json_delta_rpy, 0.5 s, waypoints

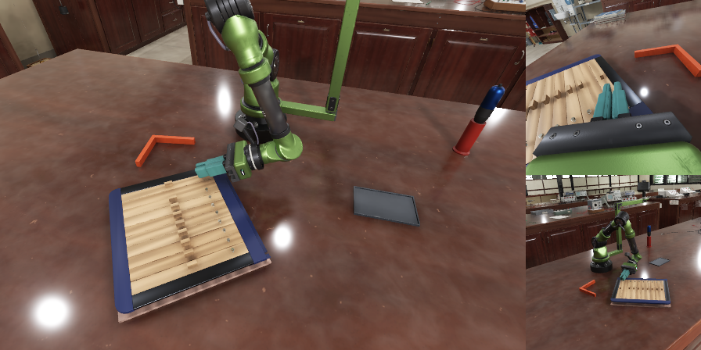R 312 -58 52, 31 -90 -30, -95 -32 -1, 6. Camera 785 231 508, -72 -20 -66, -29 96 2

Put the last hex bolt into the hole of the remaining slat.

{"arm": {"position": {"x": 0.0, "y": 0.0, "z": 2.0}, "rotation": {"roll": -1.2, "pitch": 0.5, "yaw": 0.4}, "grip": 0.00}}
